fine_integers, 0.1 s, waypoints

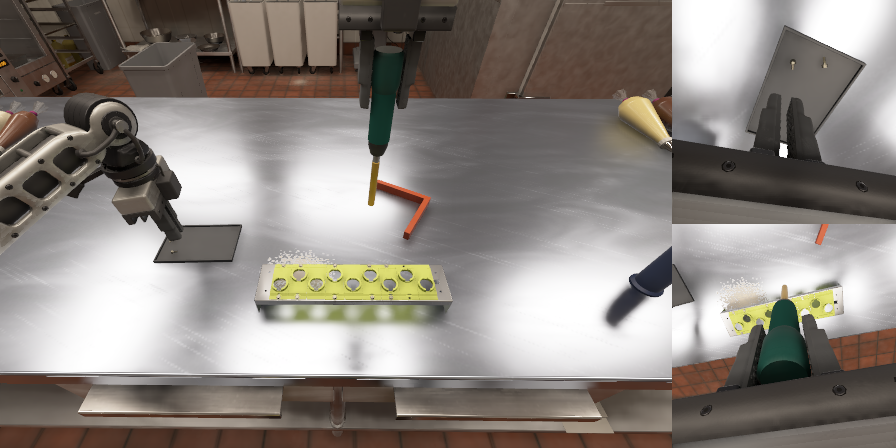R 486 -57 307, 2 1 -100, 0 -100 -1, 34. L 492 292 66, 1 -6 -100, 98 19 -1, 8. Base. Head 0 45. Camera 122 0 452, 71 0 -71, 0 -100 0
48591,-5692,30746,-31354,18,-336,3433,49227,29228,6558,19695,23882,-688,787,0,0,0,15,7839

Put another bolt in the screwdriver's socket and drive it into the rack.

48570,-5693,30845,-31405,106,-132,2461,49628,30596,3120,17450,26143,54,894,53,1,0,-24,7715
